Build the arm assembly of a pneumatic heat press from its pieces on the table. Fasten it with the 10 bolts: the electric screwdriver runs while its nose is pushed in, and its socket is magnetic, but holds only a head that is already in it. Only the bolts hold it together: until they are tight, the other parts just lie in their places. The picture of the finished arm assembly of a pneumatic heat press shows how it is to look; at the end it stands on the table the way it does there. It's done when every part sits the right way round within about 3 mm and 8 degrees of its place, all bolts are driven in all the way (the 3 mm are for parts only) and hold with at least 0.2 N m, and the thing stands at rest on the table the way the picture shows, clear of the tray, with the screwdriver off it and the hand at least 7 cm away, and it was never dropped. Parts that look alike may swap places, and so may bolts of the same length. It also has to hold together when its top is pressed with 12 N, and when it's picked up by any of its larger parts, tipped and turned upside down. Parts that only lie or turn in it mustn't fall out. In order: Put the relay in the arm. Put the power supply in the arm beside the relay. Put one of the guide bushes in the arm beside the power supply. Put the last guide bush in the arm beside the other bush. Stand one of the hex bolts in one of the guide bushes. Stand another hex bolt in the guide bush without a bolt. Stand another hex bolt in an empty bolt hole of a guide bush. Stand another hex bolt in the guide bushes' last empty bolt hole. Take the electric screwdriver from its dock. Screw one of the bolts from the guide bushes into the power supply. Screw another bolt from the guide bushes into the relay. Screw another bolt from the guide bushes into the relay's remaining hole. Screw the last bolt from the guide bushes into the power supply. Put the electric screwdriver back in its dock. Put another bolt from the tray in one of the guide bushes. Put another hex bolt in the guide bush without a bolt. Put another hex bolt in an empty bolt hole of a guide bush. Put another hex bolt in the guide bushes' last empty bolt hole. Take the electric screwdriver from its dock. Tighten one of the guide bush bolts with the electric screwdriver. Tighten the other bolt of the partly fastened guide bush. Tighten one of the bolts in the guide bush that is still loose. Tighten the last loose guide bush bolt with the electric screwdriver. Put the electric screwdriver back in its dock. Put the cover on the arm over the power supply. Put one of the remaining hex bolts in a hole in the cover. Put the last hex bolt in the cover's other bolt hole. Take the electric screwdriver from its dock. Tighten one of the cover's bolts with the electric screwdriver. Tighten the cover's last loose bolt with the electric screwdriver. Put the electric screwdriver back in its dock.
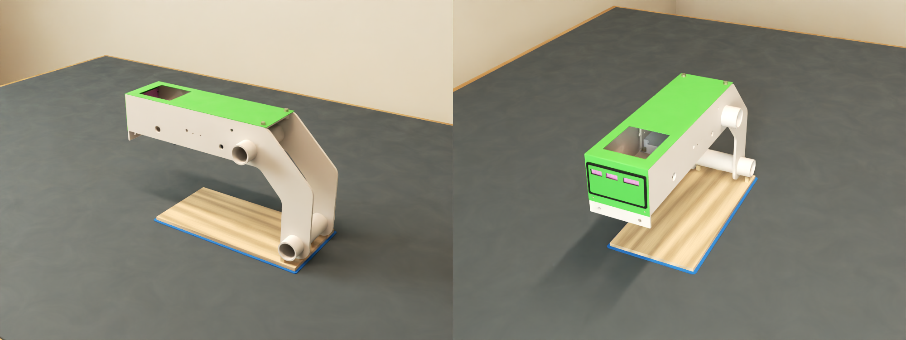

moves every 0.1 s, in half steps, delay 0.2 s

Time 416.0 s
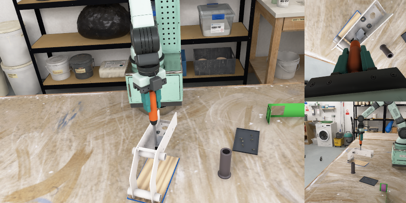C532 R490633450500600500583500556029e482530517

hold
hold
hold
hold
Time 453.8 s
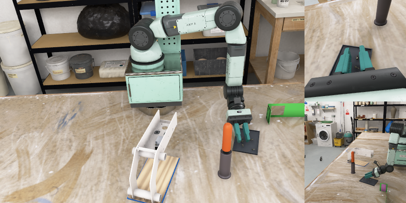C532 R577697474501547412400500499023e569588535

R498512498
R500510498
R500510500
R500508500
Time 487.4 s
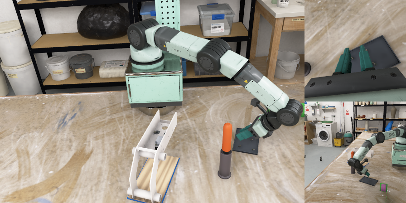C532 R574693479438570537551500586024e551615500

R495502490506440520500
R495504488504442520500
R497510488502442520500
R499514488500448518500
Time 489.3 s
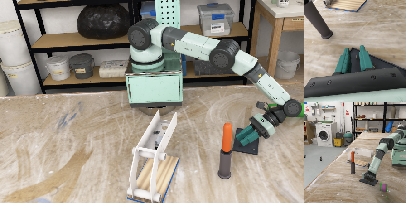C532 R573697475415547476473500596024e563621518

R498510500
R498512498
R500510500
R500510500
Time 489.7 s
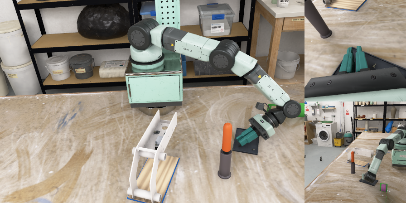C532 R572699475415547476473500596010e563623518

R500510500
R500508500
R500504500
R500504500
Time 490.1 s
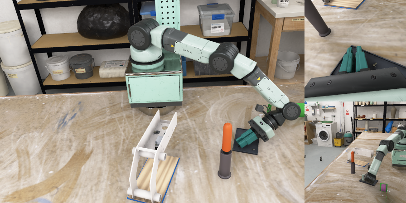C532 R572701475415547476473500596010e563625518

R500504500
R500506500
R500500500
hold
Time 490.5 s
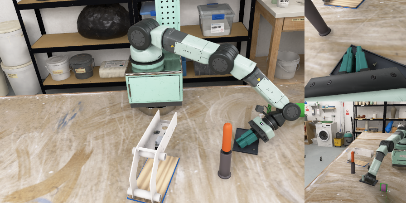C532 R572701475415547476473500596010e563626518

hold
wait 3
R500500502500500500490
hold
R500500500
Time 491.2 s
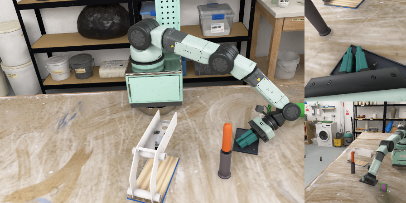C532 R572701475415547476473500596010e563626518

hold
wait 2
R500498500
R500488500
R500478500
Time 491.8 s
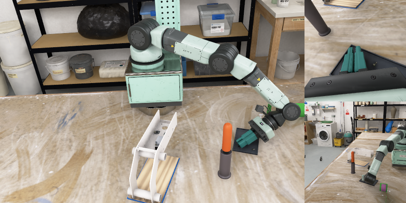C532 R572701475415547476473500596006e563626518

R500476500
R500480500
hold
hold
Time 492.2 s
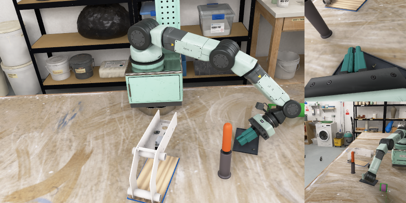C532 R572697475415547476472500596006e563620518

hold
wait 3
R496492500502502496500
R484476499503508488500
R468458497504512480500
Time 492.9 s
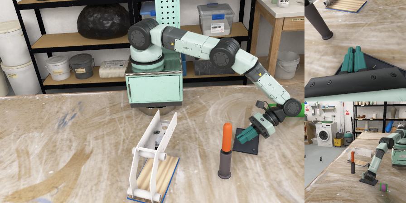C532 R572696475415547476473500596006e563618517

R448446497506516473500
R431438494507518467500
R421438493507520467500
R415440491505520467500
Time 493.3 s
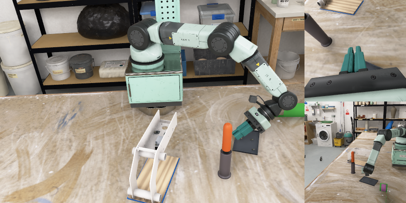C532 R564687474422561485481501598006e555590508

R415444491503518470500
R415444489503518470500
R413446490501518470500
R415450489499518470500
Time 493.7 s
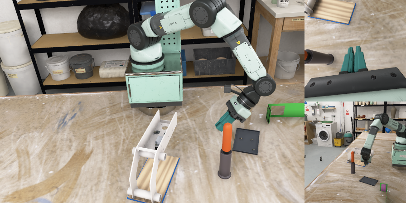C532 R546674472438578496495501600006e535563502

R411452488499518468500
R411454488499518468500
R410456486497518468500
R408458486495518468500
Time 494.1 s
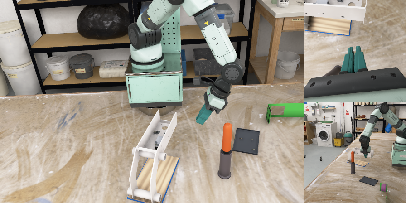C532 R527664470458591503508500600006e512545504

R408460486495518466500
R410468484493520462500
R414486481490524459500
R430508484489522463500
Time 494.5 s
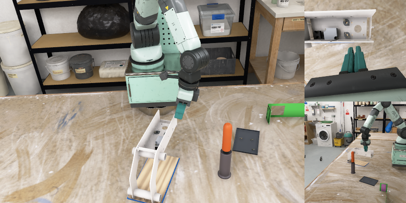C532 R508655467482598504522500598006e490534512

R461538491492514477500
R490560495497506490500
R504562498
R504546498
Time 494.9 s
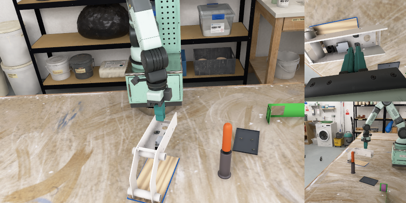C532 R496659464504600498534500594006e477536509

R504532500
R502518500
R502510500
R502506500
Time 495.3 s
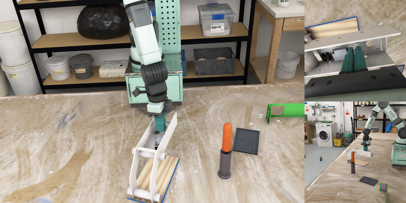C532 R497668464505600498534500594006e479540504

hold
hold
hold
hold
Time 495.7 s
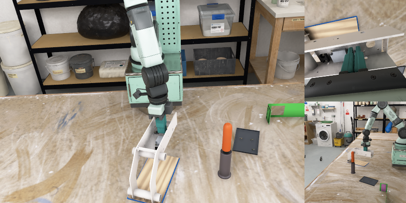C532 R497669464505600498534500594006e479540503

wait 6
R498502500
R498506500
R498508500
R500506500
R500504500
hold
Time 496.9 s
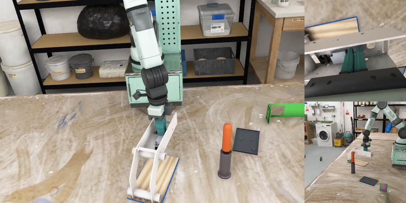C532 R497671464505600498534500594006e479541502

R500502500
R500502500
R500504500
R500504500
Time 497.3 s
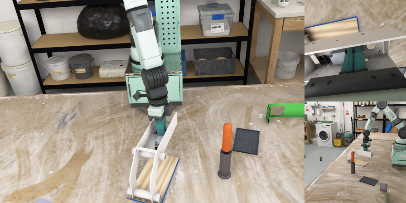C532 R497671464505600498534500594006e479541502

R500504500
R500504500
R500504500
R500504500
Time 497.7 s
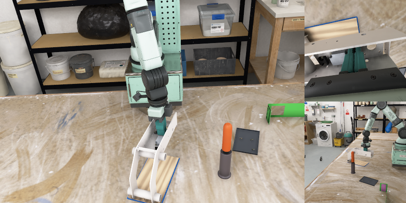C532 R497672464505600498534500594006e479542501

R500504500
hold
R500504500
R500500500
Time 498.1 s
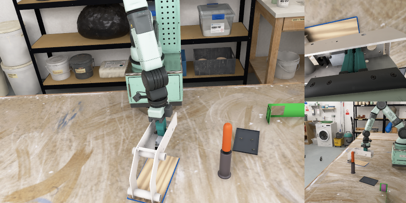C532 R497672464505600498534500594006e479542501

hold
hold
hold
hold
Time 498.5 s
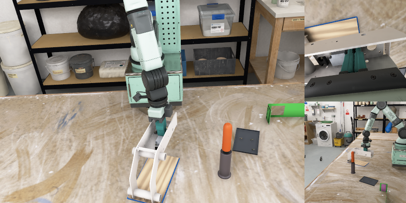C532 R497672464505600498534500594006e479542501

hold
R500500500500500500515
R500500500500500500506
hold
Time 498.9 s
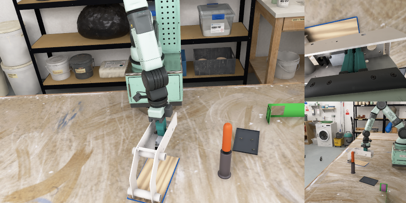C532 R497672464505600498534500594006e479542501

hold
hold
R500492500
R498482500500500500510
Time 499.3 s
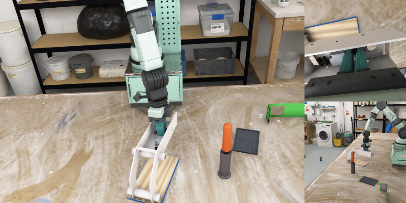C532 R497672464505600498534500594012e479542501

R498472500
R500468500
R500478500
R500490500
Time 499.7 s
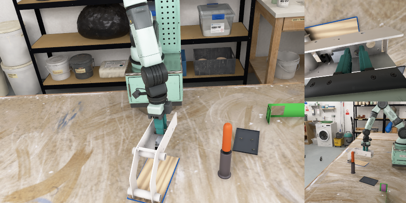C532 R496667464505600498534500594022e478539505

hold
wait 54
R502486502
R506464501
R512436503500502500500
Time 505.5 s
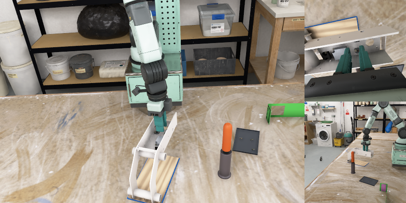C532 R497666464505600499534500594022e478538506

R518416504500504500500
R539418509500504500500
R564436515500506502500
R584472521502506502500
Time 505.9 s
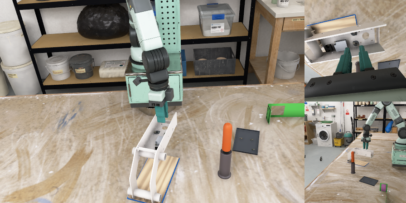C532 R500651465504600498536500593022e480530518

R592506524502508500500
R588536522500508500500
R588550522500506500500
R582554521500504500500
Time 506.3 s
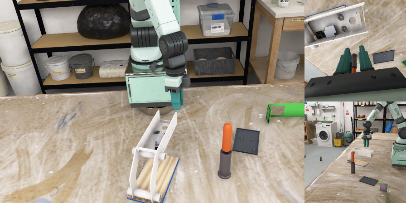C532 R518648469504600498541500591022e489530518

R584560521500504500504
R582562521500506500500
R580564521500506500500
R576564519500504500497
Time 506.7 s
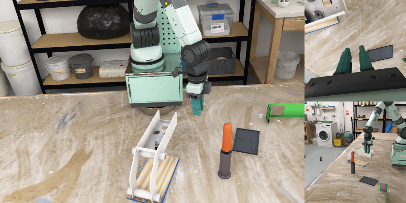C532 R536660474503600499544500590026e503537510

R578562519500504500500
R580562519500506500500
R580564521500506500500
R580562521500506500500
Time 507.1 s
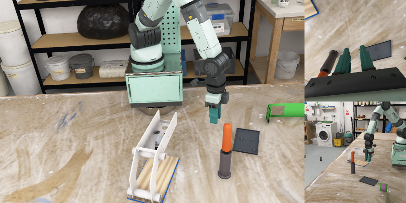C532 R553674478502600499548500588023e520547506

R582560521500504500500
R582556519500504500500
R582554521500506500500
R564548517
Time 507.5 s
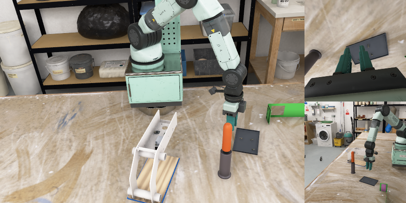C532 R570687482502600499551500586023e535560505

R533544509
R510536501
R502524500
R500512500
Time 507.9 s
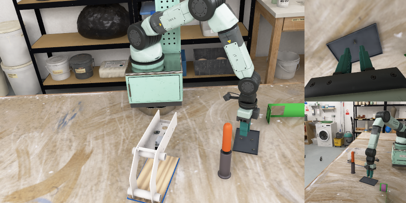C532 R581697485501600499553500585023e544569506

R500506500
R500504500
hold
hold
